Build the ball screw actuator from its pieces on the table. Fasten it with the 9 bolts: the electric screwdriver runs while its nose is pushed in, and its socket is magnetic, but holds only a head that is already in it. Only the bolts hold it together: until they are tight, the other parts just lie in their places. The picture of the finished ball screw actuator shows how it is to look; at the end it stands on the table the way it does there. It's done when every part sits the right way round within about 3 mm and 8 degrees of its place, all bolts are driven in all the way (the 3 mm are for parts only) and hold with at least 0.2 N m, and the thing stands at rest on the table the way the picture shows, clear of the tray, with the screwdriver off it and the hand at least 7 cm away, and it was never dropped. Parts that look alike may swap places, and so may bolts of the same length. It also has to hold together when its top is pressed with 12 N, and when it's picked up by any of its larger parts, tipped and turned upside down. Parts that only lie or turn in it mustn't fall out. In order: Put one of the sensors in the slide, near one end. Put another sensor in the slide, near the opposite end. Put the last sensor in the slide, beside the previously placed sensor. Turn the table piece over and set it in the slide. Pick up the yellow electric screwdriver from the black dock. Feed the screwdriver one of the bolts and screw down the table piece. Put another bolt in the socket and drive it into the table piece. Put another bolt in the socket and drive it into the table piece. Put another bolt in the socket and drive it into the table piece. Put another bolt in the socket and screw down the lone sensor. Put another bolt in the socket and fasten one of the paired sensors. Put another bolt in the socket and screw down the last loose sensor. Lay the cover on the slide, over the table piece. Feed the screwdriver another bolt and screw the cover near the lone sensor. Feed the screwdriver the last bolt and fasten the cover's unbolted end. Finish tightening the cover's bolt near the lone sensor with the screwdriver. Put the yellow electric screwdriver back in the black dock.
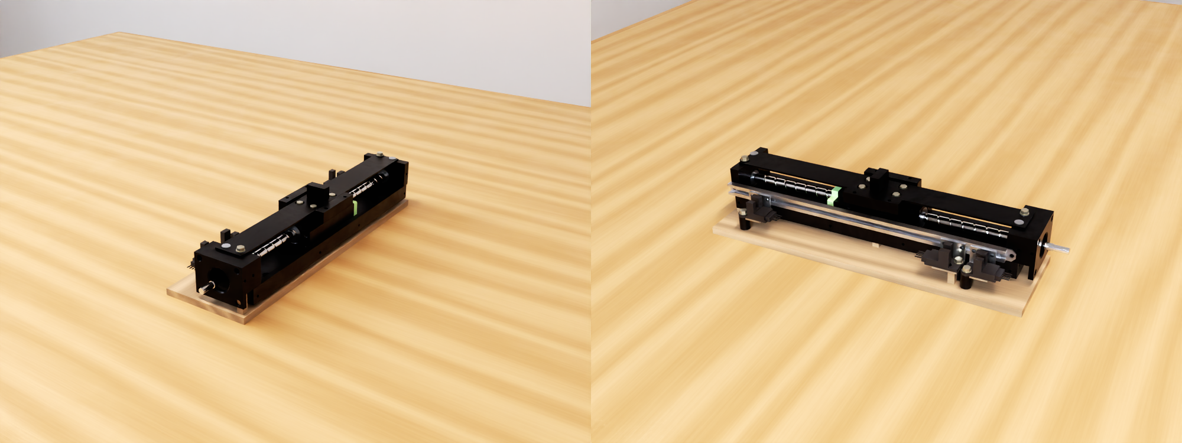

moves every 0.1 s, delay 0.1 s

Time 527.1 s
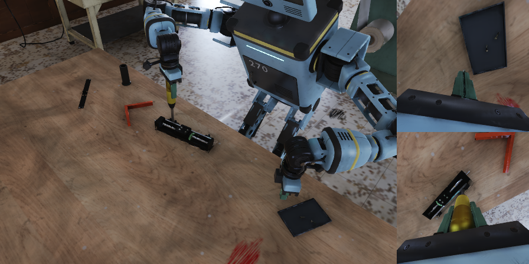C543 R471672495500600500456500590035e450618569 L569704397501600500481500402002e645643405

L480491516495536491500
L480491514493535491500
R500504499 L480492513492534491500e468494497
L480493513490534492500
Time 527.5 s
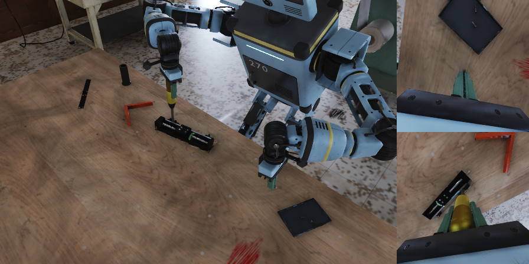C543 R472672495500600500456500590035e450618569 L560700404512599489433500426002e630643403

L480494513488535493500
L480496513487534494500
L478496511485533496500
L476496512484533498500e480493501
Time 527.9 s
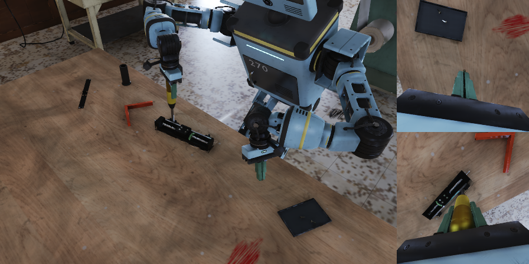C543 R472672495500600500456500590035e450618569 L551697409511593465404500470002e618641403

L476495514484533500500
L476496514485533502500
L475497514485533504500
L474497515485534506500
